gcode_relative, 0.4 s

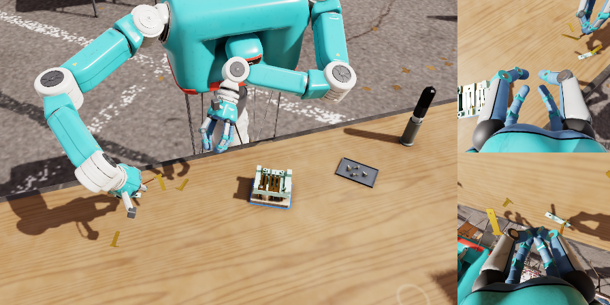R 424 -396 102, -42 32 -85, -64 -77 3, 0, tips 0 -5 122, 5 0 123, 0 5 122, -5 0 123. L 395 -178 154, 56 -46 -69, -7 -85 52, 26, tips 0 19 123, 20 0 123, 0 -20 123, -19 0 123. Base. Camera 1122 -371 922, -66 21 -72, 30 95 1

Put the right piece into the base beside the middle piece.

T1 G91 G1 X-6.0 Y84.1 Z15.9 A-5.5 B13.6 C-17.2 S0.0
T1 M100 (thumb) 1.0 -1.6 0.6
T1 M100 (index) 0.8 0.0 -1.0
T2 G91 G1 X0.0 Y0.0 Z0.0 A0.0 B0.0 C0.0 S25.9
